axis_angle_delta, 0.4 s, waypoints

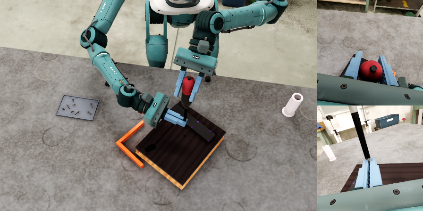R 632 -103 899, 49 86 -12, 87 -50 0, 2. L 657 -115 1093, 71 -39 -59, -49 -87 -2, 34. Base. Camera 1154 -239 1830, -54 6 -84, 10 100 0

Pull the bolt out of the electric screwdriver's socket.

right position: 0.0 0.2 0.0; rotation: 0.71 -0.54 0.45 0.2; gripper: 0.0
left position: -0.1 -0.2 0.1; rotation: -0.89 0.46 -0.04 1.5; gripper: 1.0
